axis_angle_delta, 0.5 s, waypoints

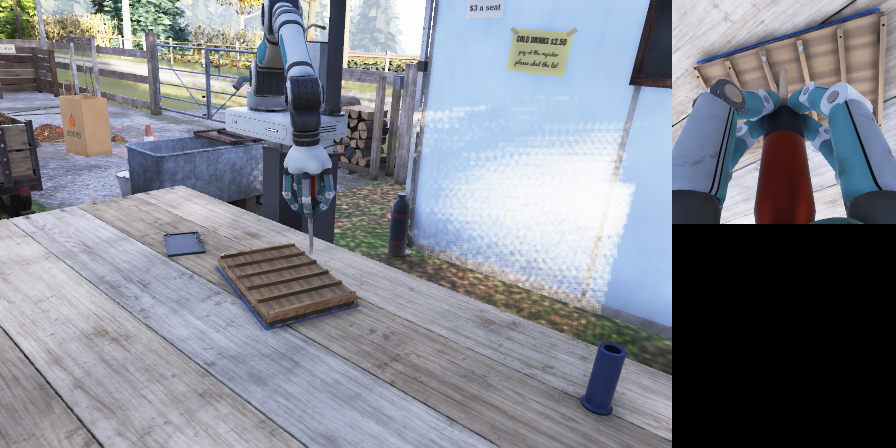R 436 558 945, -9 3 -100, 100 3 -9, 20, tips 0 -19 145, 18 -5 145, 9 15 145, -12 14 145, -17 -7 146. Base. Camera 1209 1268 1293, -73 -59 -34, -65 76 5

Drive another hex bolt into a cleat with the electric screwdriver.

position: 6.1 -18.4 -1.1; rotation: 0.33 0.71 -0.63 29.3; gripper: 0.5; thumb: 0.3 1.9 -1.2; index: -2.7 1.5 -2.2; middle: -1.4 -2.2 -1.8; ring: 1.8 -2.3 -2.0; little: 2.5 0.5 -1.6
base: 0.0 0.0 0.0
